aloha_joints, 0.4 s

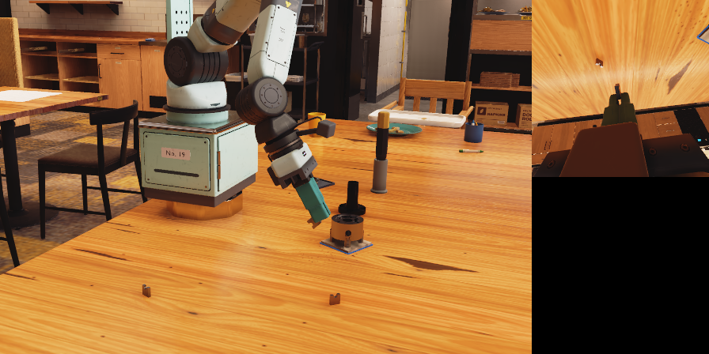R joints 21 47 -32 114 -87 -44 -129, 412 -336 151, 50 5 -87, -10 99 0, 4. Camera 705 -1314 498, -36 89 -27, 93 38 1
[0.372, 0.827, -0.564, 1.991, -1.523, -0.770, -2.260, 0.05]

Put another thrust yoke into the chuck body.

[0.421, 0.832, -0.501, 1.988, -1.562, -0.926, -2.493, 0.01]
